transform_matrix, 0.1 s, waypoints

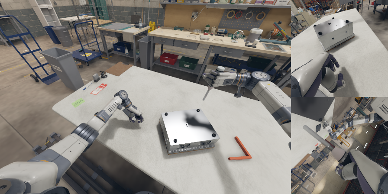R 704 -243 1131, 77 63 -6, -63 77 -11, 0, tips 16 41 123, 17 49 125, 7 41 75, -10 39 73, -22 38 71. L 537 140 801, -37 -3 -93, -8 100 0, 11, tips 17 -29 106, 17 -66 108, 6 -43 74, -10 -40 66, -21 -39 59. Base. Camera 132 12 1467, 71 11 -70, 15 -99 0
right matrix: 0.021 -0.634 0.773 0.704 -0.126 0.766 0.631 -0.243 -0.992 -0.111 -0.063 1.131; gripper: 0.000; thumb: 0.016 0.041 0.123; index: 0.017 0.049 0.125; middle: 0.007 0.041 0.075; ring: -0.010 0.039 0.073; little: -0.022 0.038 0.071
left matrix: -0.925 -0.084 -0.370 0.537 -0.080 0.996 -0.027 0.140 0.371 0.004 -0.928 0.801; gripper: 0.011; thumb: 0.017 -0.029 0.106; index: 0.017 -0.066 0.108; middle: 0.006 -0.043 0.074; ring: -0.010 -0.040 0.066; little: -0.021 -0.039 0.059
base: 0.000 0.000 0.000

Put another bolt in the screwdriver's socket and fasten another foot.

right matrix: 0.023 -0.639 0.769 0.703 -0.137 0.760 0.636 -0.242 -0.990 -0.120 -0.070 1.131; thumb: 0.023 0.072 0.108; index: 0.025 0.017 0.105; middle: 0.007 0.041 0.071; ring: -0.010 0.040 0.066; little: -0.021 0.039 0.060
left matrix: -0.925 -0.089 -0.369 0.537 -0.085 0.996 -0.028 0.140 0.370 0.005 -0.929 0.801; thumb: 0.017 -0.028 0.107; middle: 0.006 -0.043 0.075; ring: -0.010 -0.040 0.067
base: 0.000 0.001 0.000
